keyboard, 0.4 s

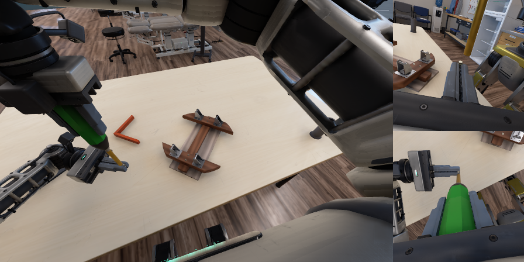R -205 200 174, 0 100 0, 100 0 7, 33. L -212 375 181, 99 0 -15, -15 0 -99, 2. Base. Head -15 50. Camera 519, 0 77 64, 100 0 0

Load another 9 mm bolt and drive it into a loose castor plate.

R> f2 x10 L> x2
